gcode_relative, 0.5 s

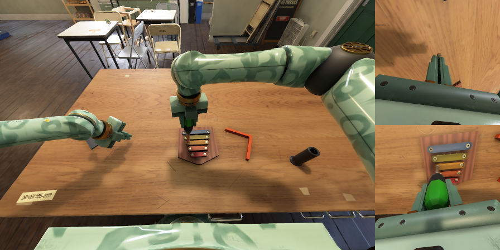R 450 -8 173, 1 0 -100, 17 -98 0, 34. L 471 266 56, 37 -24 -90, 76 -48 44, 3. Base. Camera 166 -1 542, 60 -1 -80, -1 -100 0

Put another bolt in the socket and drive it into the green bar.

T1 G91 G1 X-0.4 Y-2.3 Z0.0 A0.0 B0.0 C0.0 S0.0
T2 G91 G1 X-2.3 Y-106.2 Z9.0 A23.0 B-21.5 C-42.7 S0.2
